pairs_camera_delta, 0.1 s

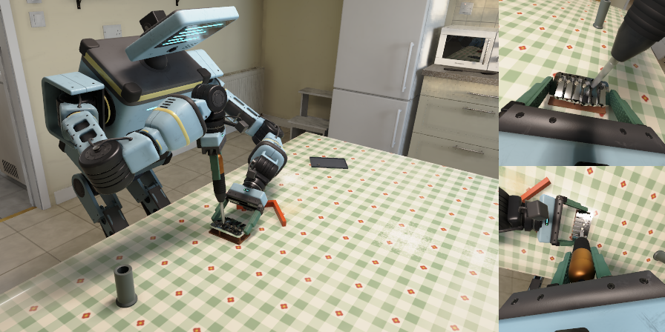R -87 18 1109, 8 93 35, -10 36 -93, 34. L -53 167 1167, -48 75 -46, -84 -24 48, 104. Base. Camera 1429, 3 -91 -41

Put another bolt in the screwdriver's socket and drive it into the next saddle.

R: position x=+4 y=+1 z=-2 rotation rx=+0.8 ry=-0.8 rz=+1.7 grip=-34 | L: position x=+0 y=+0 z=+0 rotation rx=+0.0 ry=+0.0 rz=+0.1 grip=-5 | base forward=+0 left=+0 turn_left=+0.0
